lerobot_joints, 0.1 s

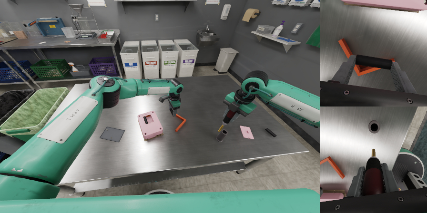R joints 68 71 -63 120 -93 98 107, 476 -366 269, 0 1 -100, -87 -50 0, 30. L joints 88 -6 -111 57 100 -71 -14, 656 -107 128, 0 0 -100, 96 26 0, 66. Torso joints 675. Base. Camera 137 -2 708, 70 -2 -72, -3 -100 0
{"right_j1.pos": 67.5, "right_j2.pos": 71.1, "right_j3.pos": -63.2, "right_j4.pos": 120.3, "right_j5.pos": -93.3, "right_j6.pos": 97.9, "right_j7.pos": 107.2, "right_grip.pos": 27, "left_j1.pos": 87.7, "left_j2.pos": -5.6, "left_j3.pos": -110.8, "left_j4.pos": 56.8, "left_j5.pos": 99.6, "left_j6.pos": -71.4, "left_j7.pos": -13.5, "left_grip.pos": 60, "t1.pos": 675.2, "forward.pos": 0.0, "left.pos": 0.0, "turn_left.pos": 0.0}

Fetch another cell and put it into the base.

{"right_j1.pos": 67.4, "right_j2.pos": 71.4, "right_j3.pos": -63.2, "right_j4.pos": 120.2, "right_j5.pos": -93.2, "right_j6.pos": 97.7, "right_j7.pos": 106.9, "right_grip.pos": 9, "left_j1.pos": 87.7, "left_j2.pos": -6.0, "left_j3.pos": -110.8, "left_j4.pos": 56.5, "left_j5.pos": 99.6, "left_j6.pos": -71.5, "left_j7.pos": -13.5, "left_grip.pos": 50, "t1.pos": 675.3, "forward.pos": -5.7, "left.pos": 51.5, "turn_left.pos": 1.8}
